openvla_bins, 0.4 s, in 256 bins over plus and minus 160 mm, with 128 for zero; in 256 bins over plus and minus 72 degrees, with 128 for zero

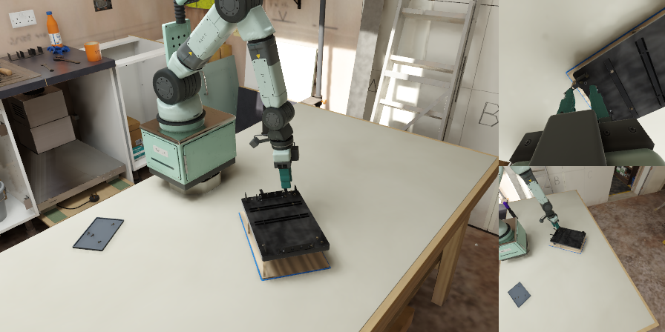R 116 47 1359, 14 87 48, -17 50 -85, 30. Camera 838, -3 -87 -50

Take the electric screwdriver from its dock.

128 126 127 128 128 128 82
